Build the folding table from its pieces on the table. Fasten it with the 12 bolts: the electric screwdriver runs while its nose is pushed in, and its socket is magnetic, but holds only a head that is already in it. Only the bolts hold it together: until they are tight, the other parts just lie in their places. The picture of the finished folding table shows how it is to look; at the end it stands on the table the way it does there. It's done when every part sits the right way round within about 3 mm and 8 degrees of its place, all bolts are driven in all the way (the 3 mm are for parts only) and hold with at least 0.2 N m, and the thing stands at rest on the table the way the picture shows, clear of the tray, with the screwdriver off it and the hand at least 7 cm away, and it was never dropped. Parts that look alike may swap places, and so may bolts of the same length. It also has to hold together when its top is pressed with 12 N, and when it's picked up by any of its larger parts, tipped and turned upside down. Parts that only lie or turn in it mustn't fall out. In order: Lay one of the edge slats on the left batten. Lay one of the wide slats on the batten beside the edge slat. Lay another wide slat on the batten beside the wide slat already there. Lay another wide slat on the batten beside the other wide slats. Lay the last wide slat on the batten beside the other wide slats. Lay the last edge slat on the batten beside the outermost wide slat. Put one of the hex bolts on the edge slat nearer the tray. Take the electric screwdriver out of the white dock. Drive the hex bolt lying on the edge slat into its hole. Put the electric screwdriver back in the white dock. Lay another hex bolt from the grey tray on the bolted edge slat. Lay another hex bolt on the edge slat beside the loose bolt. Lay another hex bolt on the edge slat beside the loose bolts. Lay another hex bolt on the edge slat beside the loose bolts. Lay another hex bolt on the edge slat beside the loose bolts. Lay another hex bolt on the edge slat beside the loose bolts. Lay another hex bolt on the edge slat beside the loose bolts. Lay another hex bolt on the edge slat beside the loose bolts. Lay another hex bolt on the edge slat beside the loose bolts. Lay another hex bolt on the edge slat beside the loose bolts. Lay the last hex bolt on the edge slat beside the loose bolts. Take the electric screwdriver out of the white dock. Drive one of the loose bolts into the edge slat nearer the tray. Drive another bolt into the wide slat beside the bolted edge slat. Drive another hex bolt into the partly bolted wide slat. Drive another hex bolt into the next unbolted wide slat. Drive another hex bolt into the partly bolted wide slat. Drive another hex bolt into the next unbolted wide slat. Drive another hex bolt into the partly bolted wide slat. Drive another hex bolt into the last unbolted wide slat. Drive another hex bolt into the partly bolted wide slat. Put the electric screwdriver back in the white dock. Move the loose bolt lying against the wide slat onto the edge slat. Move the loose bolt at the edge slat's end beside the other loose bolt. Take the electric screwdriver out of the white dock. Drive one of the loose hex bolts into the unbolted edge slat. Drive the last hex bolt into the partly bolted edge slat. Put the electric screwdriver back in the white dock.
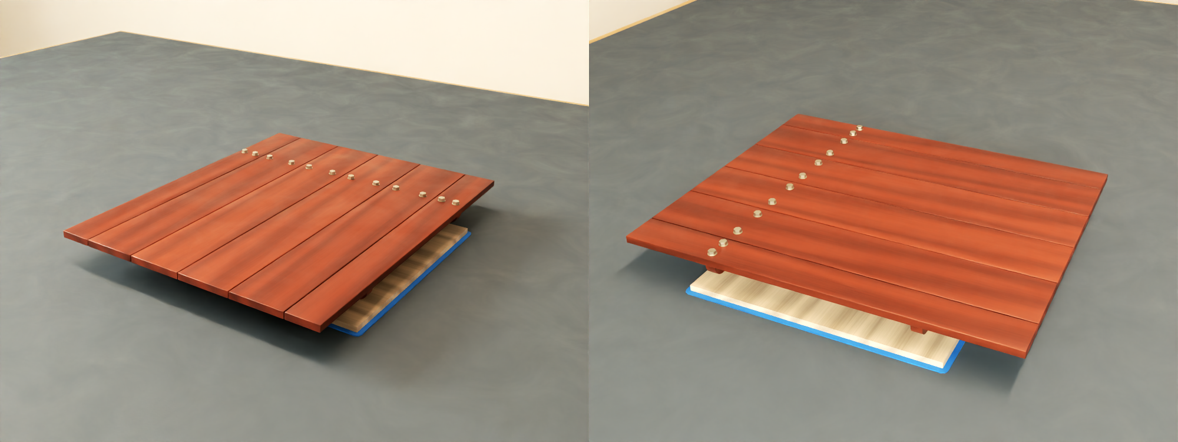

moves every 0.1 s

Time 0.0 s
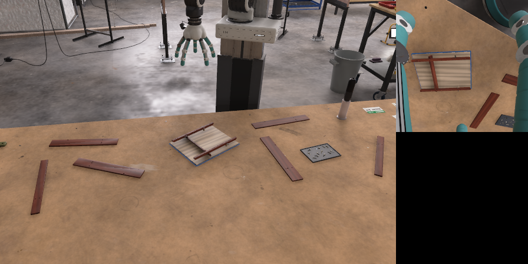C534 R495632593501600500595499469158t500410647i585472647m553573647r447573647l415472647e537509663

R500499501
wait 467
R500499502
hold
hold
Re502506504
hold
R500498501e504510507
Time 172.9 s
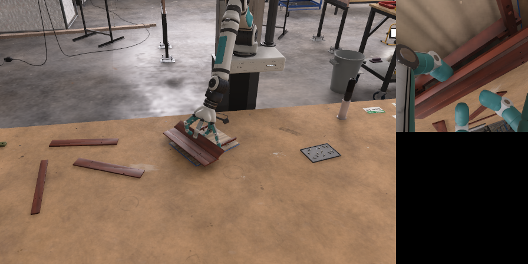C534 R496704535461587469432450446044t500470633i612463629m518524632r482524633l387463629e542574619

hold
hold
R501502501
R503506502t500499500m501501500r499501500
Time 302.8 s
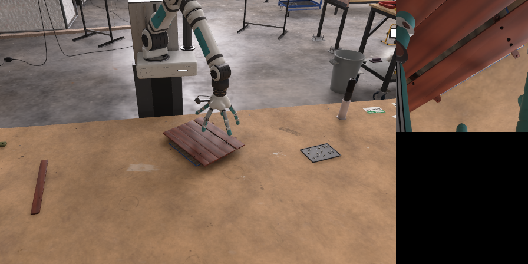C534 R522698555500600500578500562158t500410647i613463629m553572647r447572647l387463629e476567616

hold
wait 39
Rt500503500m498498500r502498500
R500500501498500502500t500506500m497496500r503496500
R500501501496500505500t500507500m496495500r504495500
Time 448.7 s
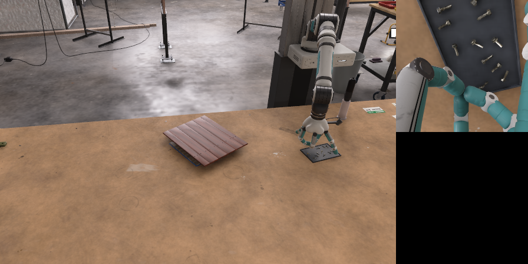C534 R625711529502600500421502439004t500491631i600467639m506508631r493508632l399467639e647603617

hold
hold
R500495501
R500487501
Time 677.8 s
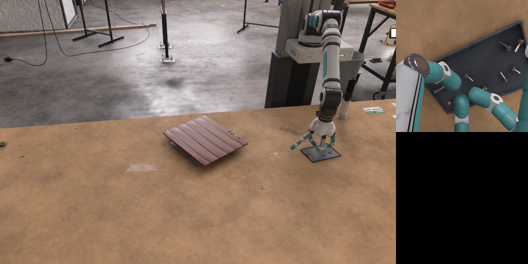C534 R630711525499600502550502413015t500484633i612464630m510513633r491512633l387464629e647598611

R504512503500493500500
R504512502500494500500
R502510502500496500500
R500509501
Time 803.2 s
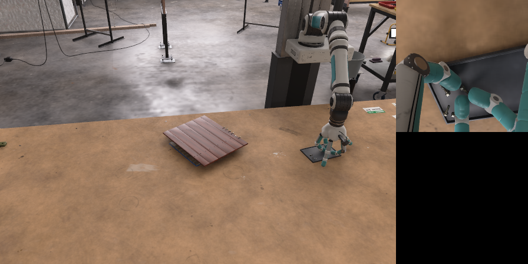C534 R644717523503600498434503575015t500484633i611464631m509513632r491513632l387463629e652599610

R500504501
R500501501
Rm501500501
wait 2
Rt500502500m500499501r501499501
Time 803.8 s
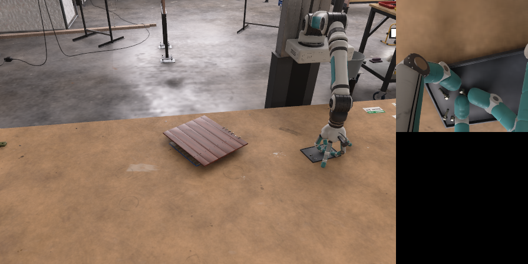C534 R644718523502600498434503575015t500484633i611464631m509512632r491512632l387463629e652600610

Rt500501499i501500499r500500501
Rt500503498i500501500m499498499r501498499l502501502
R501501501t500505497i497501503m498497498r502497498l506502505
Ri494502505m498497498l506502505
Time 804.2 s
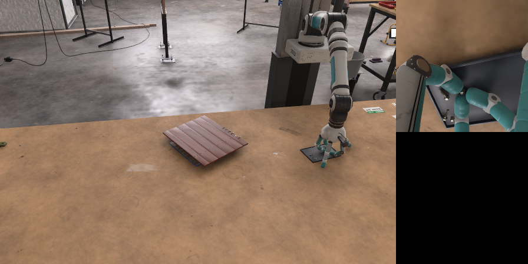C534 R644718523502600498434503575008t500489630i608465634m507510630r493510630l391464632e652600610

R499498501i494502505m498498499r502498499l506502505
R499498501t500500501m499500501r501500501l506502505
Ri498501502l506502505
Rt500500501m499500500r501500500
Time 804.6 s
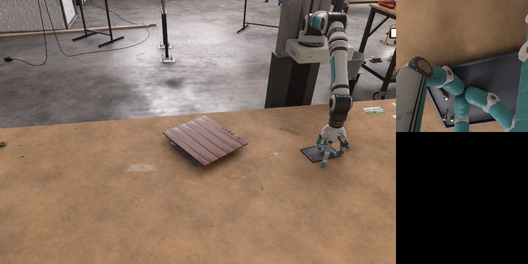C534 R644718523503600497434504575007t500490631i605466637m507509631r493509631l397466637e652600610

Rt500501500i500500499m499499499r501499499l502501501
Rt500497502i508497493m501502502r499502502l491497492
Ri509497491l489497491
R500500501i510497491m501503502l490497491
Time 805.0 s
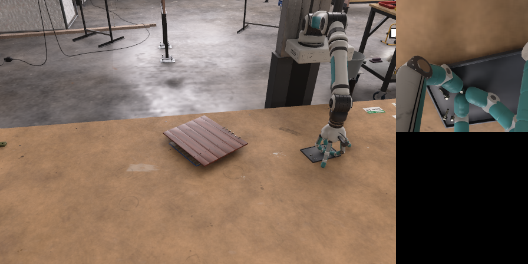C534 R644718523503600498434504575009t500487632i609465632m507510632r492510632l389464631e652600610

R500501501i504498496r499502502l496499496
Ri504499496r499502502l499500499
Rt500503500i501500499m498498501r502498501
Rt500505500m498497501r503497501
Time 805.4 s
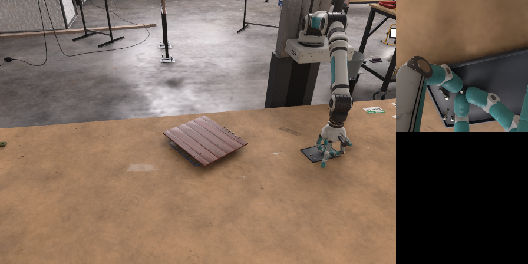C534 R644718523502600498434503575007t500488633i613464629m507509632r493509632l387464628e652600610

Rt500505500m499499501r501499501
R501502501t500505500m500502500r500502500
Rt500501499i499500501m498499499r502499499l501500501
Rt500502497i496501504m497497497r503497497l504501504
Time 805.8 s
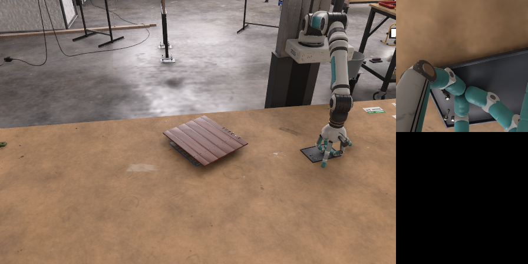C534 R644718523502600498434503575004t500492632i613464629m507509632r493508632l387464629e652600610

Rt500501498i494502505m497497498l506502505
Rr503498499l506502505
Ri496501503m497500500r503500500l506502505
Ri494502504l506502505
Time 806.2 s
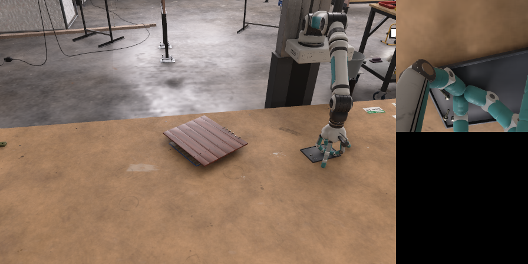C534 R644718523502600498434503575002t500492632i607466634m507507631r493506631l394466635e652600610

Ri494502505m496500500l506502504
Ri494502504l503501502
R499499501m496500499l503501502
R499496501
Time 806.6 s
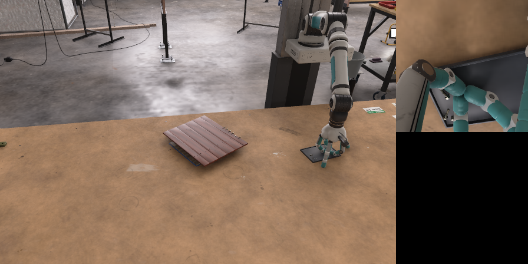C534 R644718523502600498434503575002t500492631i602467638m507507632r493507632l398467638e652600610

R500492501r504500499
R500487501l502500501
R500483501r504500498
R499482500m496499498
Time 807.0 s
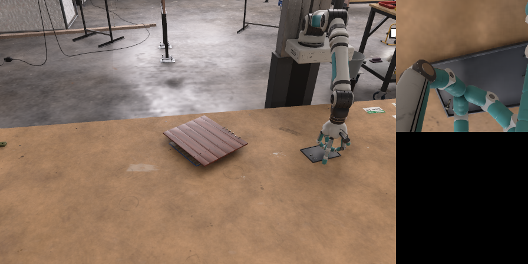C534 R644712523503600497434504575002t500493631i600468639m507508632r493507632l401468640e652596611

R499487500
R500494501
Rt500499500m495499498r505500498
Rm495499497
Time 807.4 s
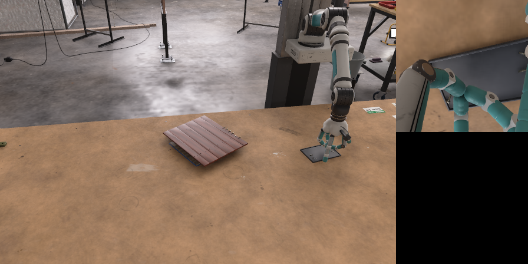C534 R644710523503600498434503575002t500492631i600468639m507508632r493507632l401468640e652595612

Rt500501499m498499498r502499498
hold
R499498501
R499491501
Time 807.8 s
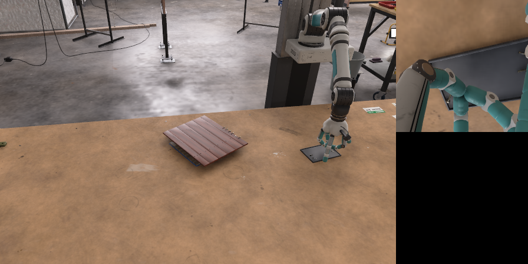C534 R644710523503600498434503575002t500493631i600468639m507507632r493507632l401468640e652595612

R498482502500499501500
R489476506500496501500
R477477511500491501500
R463485515500486501500
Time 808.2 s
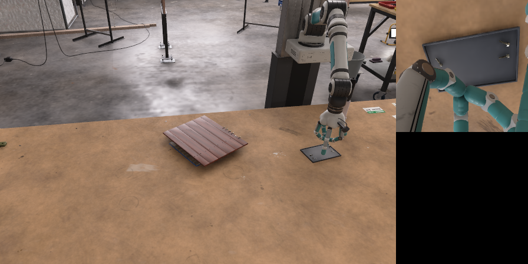C534 R638701526501600497428503569002t500493631i600468639m507507632r493507632l401467639e651588615

R454494518500483501500
R451498518499482502500m497499499r503499499
R451499518499482502500
R452499519500482502500
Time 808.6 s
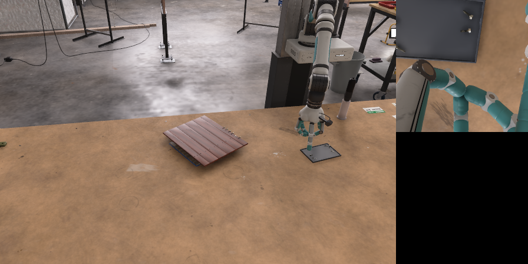C534 R617700533500600496412501548002t500493631i600468639m507507632r493507632l401467639e641584618

R452500520500482502500m497499498r503499498
R452499521500482502500
R452499521500482503500
R452499519500482503500
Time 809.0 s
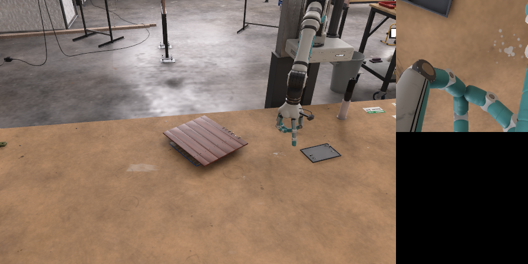C534 R596701542497600496403498522002t500493631i600468639m507507632r493507632l401467639e632582622

R452499518500482502500
R451499517500481502500
R450499517500481503500
R451499518500482503500
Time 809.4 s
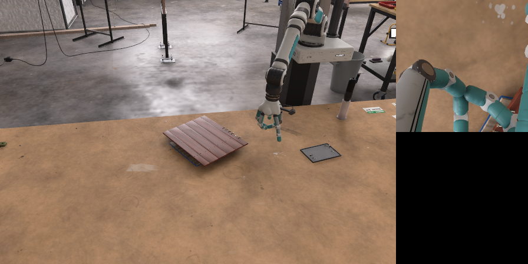C534 R575701548495600494400495495002t500493631i600468639m507507632r493507632l401467639e623584626

R452499520500482503500
R453498520500482503500
R453498520500482503500
R452499520501482503500
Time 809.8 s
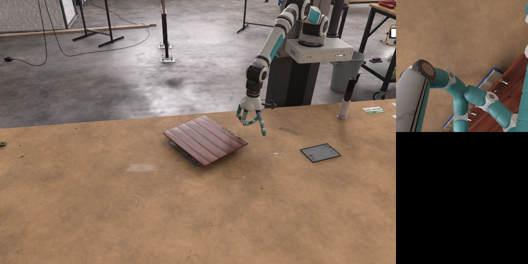C534 R554701556494600493405492469002t500493631i600468639m507507632r493507632l401467639e613587630

R452500520501482503500
R452499520500482503500m497498498
R453499521500482504500
R460502518497485508500
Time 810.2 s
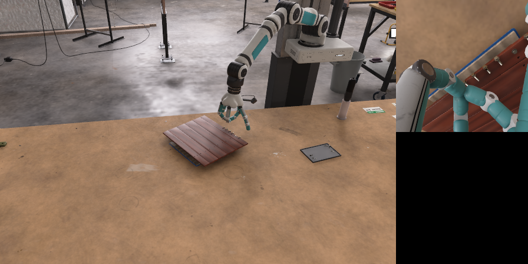C534 R533701564490599491418487445002t500493631i600468639m507507632r493507632l401467639e604593635

R471508513494489512500t500501500
R486511508491494514500
R497512504490498514500r504499498
R503510501492500511500m496498498r504498498
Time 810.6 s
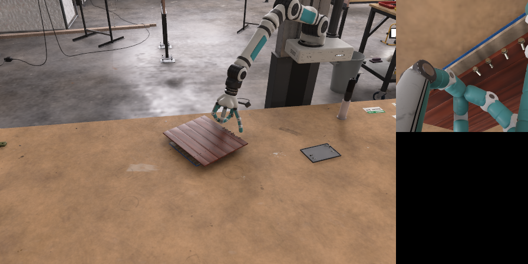C534 R527706567473594478427465442001t500493631i600468639m507507632r493507632l401467639e603588638

R503507500494500508500
hold
R501499501498500502500m496498497
hold
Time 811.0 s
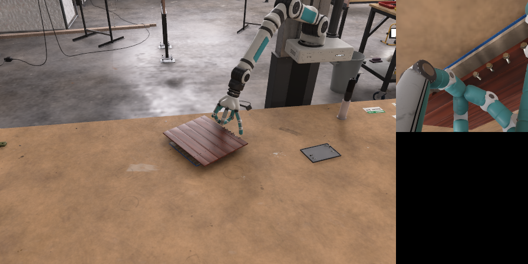C534 R527707567468591474429459443001t500493631i600468639m507507633r493506633l401467639e604586639

hold
R501499501
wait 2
R501500501
R502503501
R502506500
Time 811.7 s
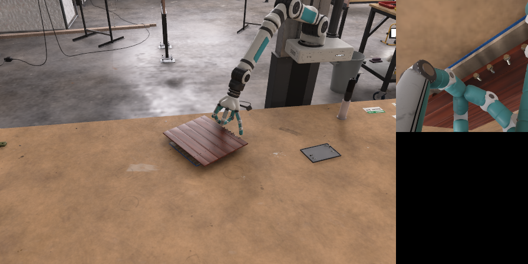C534 R527708567468591474429459443001t500493631i600468639m507507633r493506633l401467639e604587638

R501507500
R500505499t500501500
R498502499r505498497
R498501499500500499500r505499498
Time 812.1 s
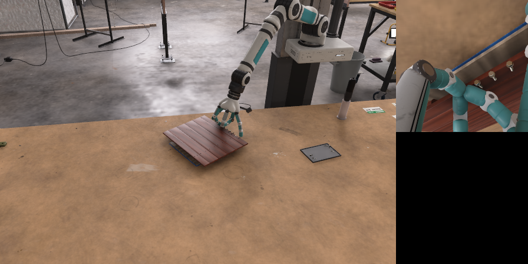C534 R527710566468591474429459443001t500493631i600468639m507506632r493506632l401467639e604589638

R497501498
R497501497
Rr504501499
Rt500502499
